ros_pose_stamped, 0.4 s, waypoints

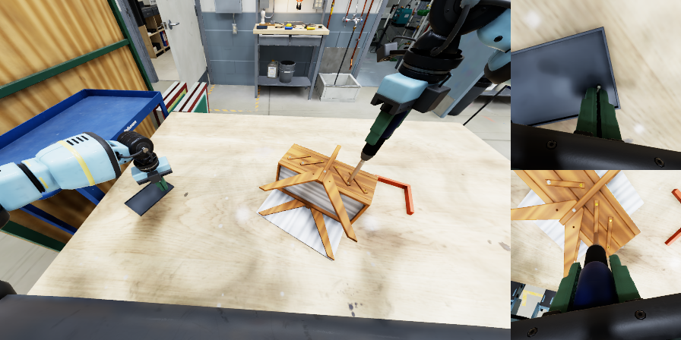R 508 -245 326, 0 0 -100, 49 -87 0, 34. L 567 380 15, 0 0 -100, 57 -82 0, 2. Base. Head 3 48. Camera 193 5 547, 67 4 -74, 5 -100 0
right_pose: {position: {x: 0.5080, y: -0.2455, z: 0.3256}, orientation: {x: -0.967, y: -0.255, z: -0.002, w: 0.002}}
right_gripper: {position: 0.0340}
left_pose: {position: {x: 0.5668, y: 0.3798, z: 0.0151}, orientation: {x: -0.955, y: -0.297, z: -0.002, w: 0.002}}
left_gripper: {position: 0.0018}
base: {forward: 0.0000, left: 0.0000, turn_left: 0.000}
head: {pan: 0.055, tilt: 0.835}

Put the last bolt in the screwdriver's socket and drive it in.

right_pose: {position: {x: 0.5083, y: -0.2463, z: 0.3219}, orientation: {x: -0.967, y: -0.255, z: -0.001, w: -0.001}}
right_gripper: {position: 0.0243}
left_pose: {position: {x: 0.5671, y: 0.3797, z: 0.0150}, orientation: {x: -0.955, y: -0.297, z: -0.002, w: 0.002}}
left_gripper: {position: 0.0000}
base: {forward: 0.0000, left: -0.0001, turn_left: 0.000}
